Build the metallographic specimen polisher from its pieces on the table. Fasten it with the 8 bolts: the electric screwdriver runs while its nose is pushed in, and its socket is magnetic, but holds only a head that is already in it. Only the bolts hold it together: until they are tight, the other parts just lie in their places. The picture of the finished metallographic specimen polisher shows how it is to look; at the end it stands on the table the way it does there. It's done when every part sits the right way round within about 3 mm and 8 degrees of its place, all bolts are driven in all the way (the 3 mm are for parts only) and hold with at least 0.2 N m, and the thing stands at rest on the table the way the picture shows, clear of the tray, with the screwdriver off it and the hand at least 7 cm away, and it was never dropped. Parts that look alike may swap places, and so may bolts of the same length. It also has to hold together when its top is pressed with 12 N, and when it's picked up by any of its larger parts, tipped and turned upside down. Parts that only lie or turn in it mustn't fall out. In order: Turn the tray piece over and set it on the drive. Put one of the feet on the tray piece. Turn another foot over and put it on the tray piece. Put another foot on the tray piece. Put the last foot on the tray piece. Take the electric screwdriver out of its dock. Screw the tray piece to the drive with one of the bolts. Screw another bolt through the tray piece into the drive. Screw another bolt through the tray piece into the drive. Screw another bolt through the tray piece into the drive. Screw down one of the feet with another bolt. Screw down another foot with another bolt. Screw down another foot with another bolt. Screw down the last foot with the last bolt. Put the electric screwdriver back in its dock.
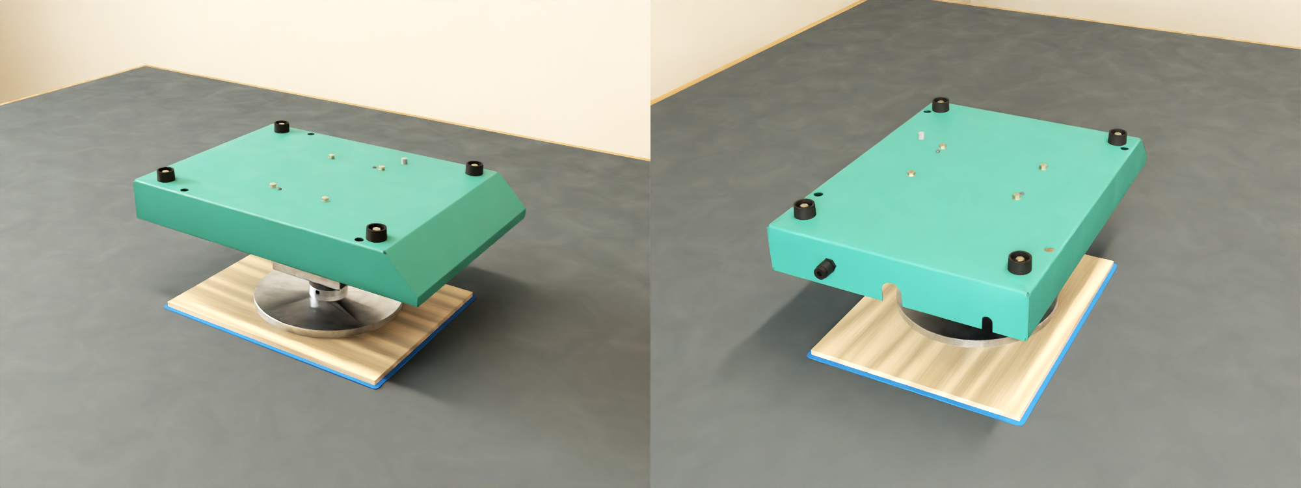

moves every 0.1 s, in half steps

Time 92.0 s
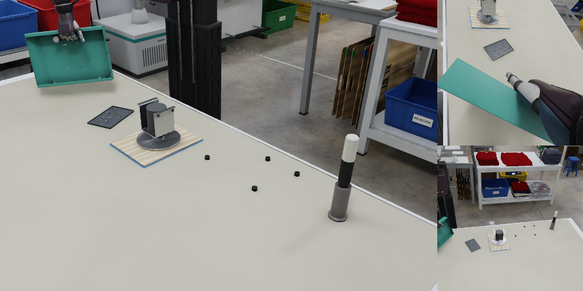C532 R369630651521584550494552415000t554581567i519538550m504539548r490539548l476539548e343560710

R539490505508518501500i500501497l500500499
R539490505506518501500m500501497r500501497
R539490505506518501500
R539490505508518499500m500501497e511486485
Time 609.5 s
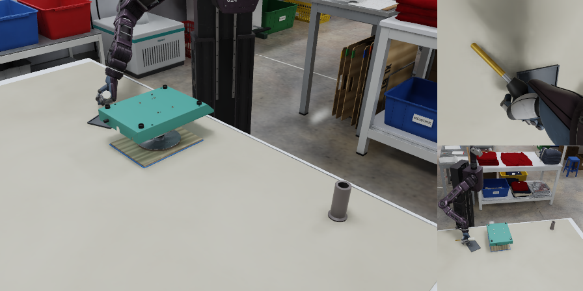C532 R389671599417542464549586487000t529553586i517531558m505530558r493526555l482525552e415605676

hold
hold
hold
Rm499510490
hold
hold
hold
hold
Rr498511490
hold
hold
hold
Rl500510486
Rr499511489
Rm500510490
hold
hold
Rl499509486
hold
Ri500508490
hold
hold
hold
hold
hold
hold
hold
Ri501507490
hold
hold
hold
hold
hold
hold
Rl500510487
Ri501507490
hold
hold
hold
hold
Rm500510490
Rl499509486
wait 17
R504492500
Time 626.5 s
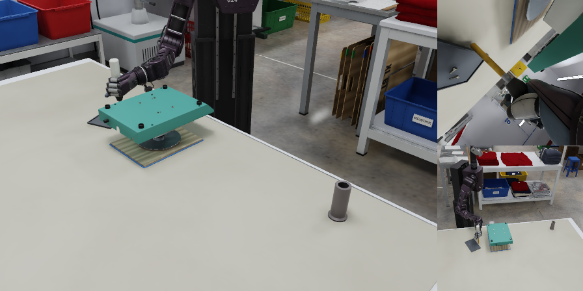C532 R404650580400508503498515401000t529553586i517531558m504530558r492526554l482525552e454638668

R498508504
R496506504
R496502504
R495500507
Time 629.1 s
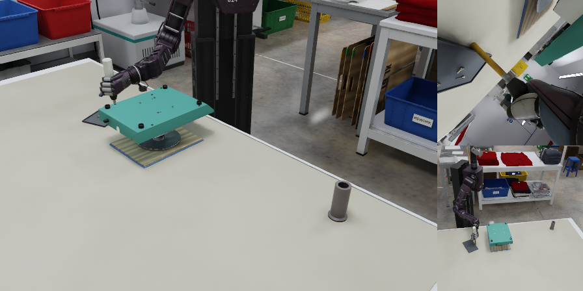C532 R398651585401510504497514401000t529553586i517531558m505530558r493526554l482525552e450636672

R477498516
R479498516
R479498514
R479498514
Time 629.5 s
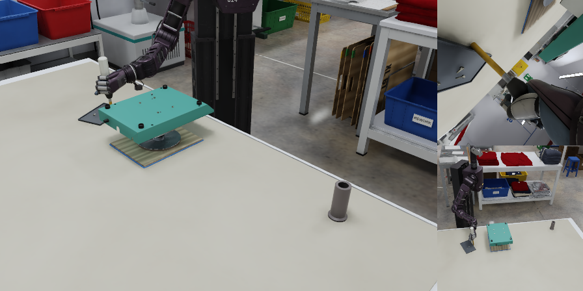C532 R394651587400509504498514401000t529553586i517531558m505530558r493526554l482525552e448634674

R479498516
R479498516
R479498516m499509490
R479498516
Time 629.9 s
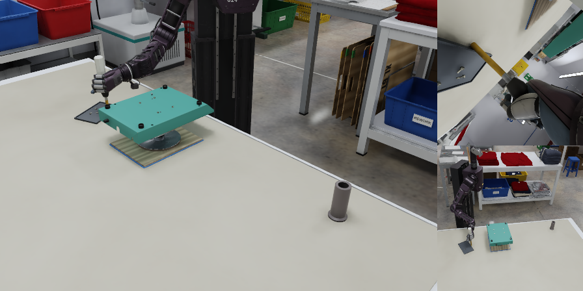C532 R389651591400509504497514401000t529553586i517531558m504530558r493526554l482525552e446633676

R477498516
R479498514
R479498514
R479498516i500508490l499508486
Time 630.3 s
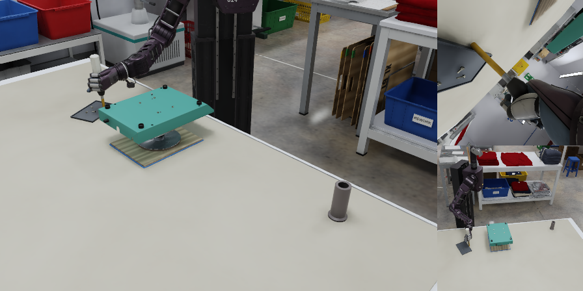C532 R385651593400509504498514401000t529553586i517531558m504529558r493526554l482525552e445631678

R479498516
R479498516
R479498516e485488509
R481498514m500510491
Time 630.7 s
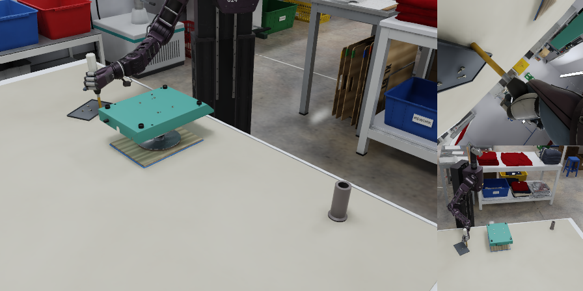C532 R381651596400509504497514401000t529553586i516531558m504529558r493526554l481525552e443629680

R487498509
R493498507
Rl500509486
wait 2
Ri501508491
Rr498511490
Rl500509486
hold
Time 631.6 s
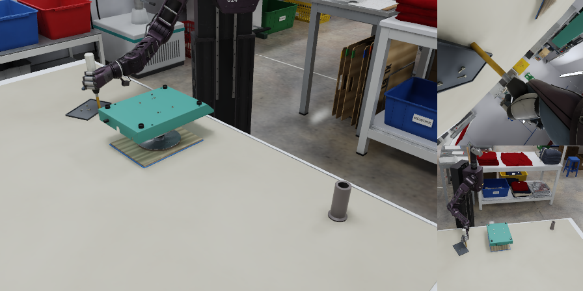C532 R380651597400509504498514401000t529553586i517531558m505530558r492526554l482525552e442628681

hold
hold
hold
hold
Ri502507490
Rr499511489
hold
hold
hold
hold
Ri501508490
hold
Ri500508490
hold
hold
hold
Rr499511490
hold
hold
hold
Rm500510491
hold
hold
hold
hold
hold
hold
hold
Ri501507490
hold
hold
hold
hold
Rm500510490r499511489
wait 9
Ri501508491
hold
Rm499510491
hold
hold
Rl499509487
hold
hold
hold
hold
R504496498
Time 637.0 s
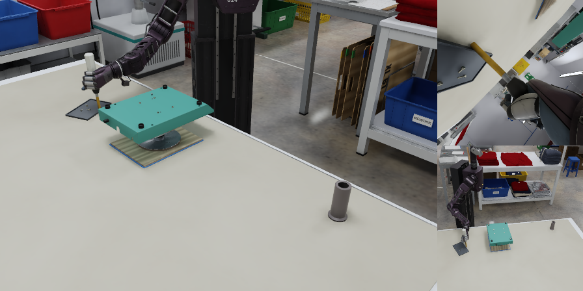C532 R380651597400509504498514401000t529553586i517531558m504530558r493526554l482525552e442628681

R512490495
R511476493500498502500
R509460493500494504500r498511490l500509486
R509454485499480512500i501507490
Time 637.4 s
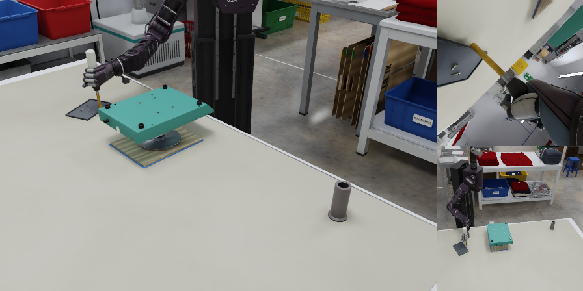C532 R381646596400507502499514401000t529553586i517531558m504530558r492526554l482525552e441627682

R514458477498464518500
R519468470500452522500m500510490
R523478468504444524500
R524488472506448520500e501494514
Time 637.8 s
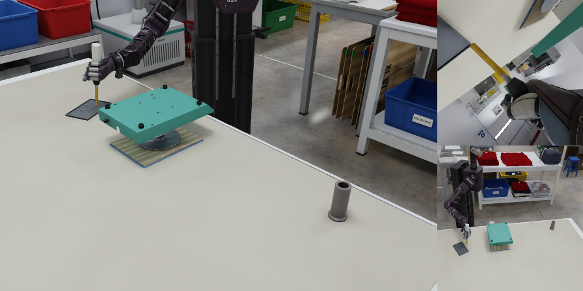C532 R385639589405492470529516406000t529553586i517531558m504530558r492526554l482525552e438623687

R522494476507454515500
R522498478511456515500r499511490
R528506477516452517500
R532512477520448518500
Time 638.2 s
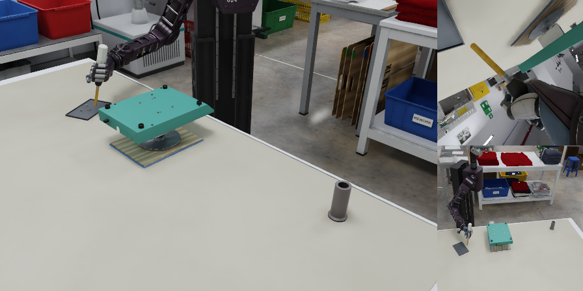C532 R390638583422485439555529422000t529553586i517531558m504530558r492526554l482525552e449631683

R532512477524446518500
R530514481528446518500
R533518485532448517500
R533522487536452519500
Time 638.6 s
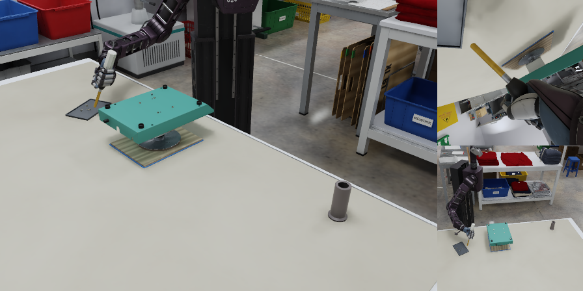C532 R397641578449488415573547450000t529553586i517531558m504530558r492526554l482525552e438626682

R529526489540454518500r500511489
R527530491542458518500e428446476
R524534496546460520500e435450468
R524536498548464522500
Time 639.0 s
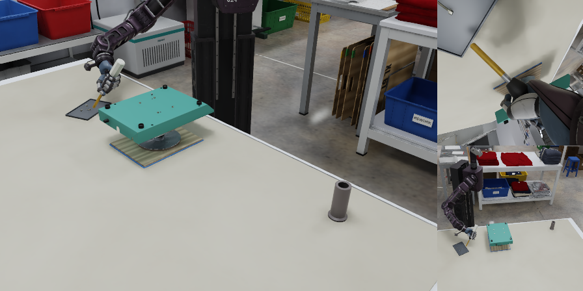C532 R404650576483514402573568497000t529553586i517531558m504530558r493526554l482525552e424615678

R520538502550468522500m500510491
R516538505552472521500
R513542507554476523500r498511489
R511544509550478524500
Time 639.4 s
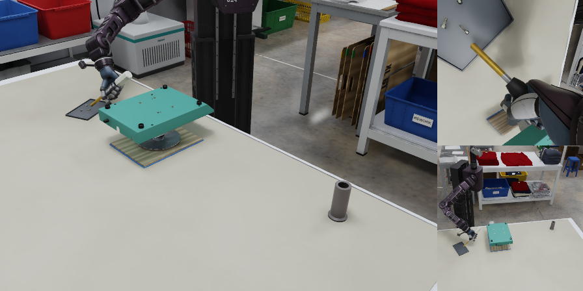C532 R408658577498543410560573533000t529553586i517531558m505530558r493526554l482525552e411603668

R507548509544484522500
R503546510536490517500
R503538506521494510500
R502530504
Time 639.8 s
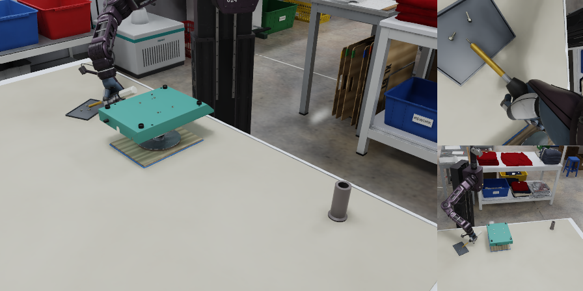C532 R409670579499567426545567559000t529553586i517531558m505530558r492526554l482525552e407599657

R502516502
R502502502502500500500
hold
hold
